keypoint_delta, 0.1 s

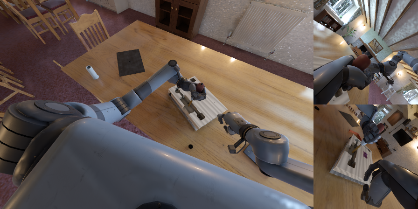R 336 521 158, 20 98 9, -18 -6 98, 1, tips 17 34 107, 25 59 109, 6 44 75, -13 40 67. L 209 441 247, 7 -2 -100, -100 1 -7, 0, tips 38 -57 106, 24 -36 71, 6 -36 71, -12 -31 65. Base. Head 21 62. Camera 648, 0 88 47, 100 0 0

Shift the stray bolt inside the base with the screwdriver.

R500500500499499504500500495t500500500i500499500m500500499r500501500 L500499500499501500499501500t499496498i501493485m500493485r499490488 B500500500
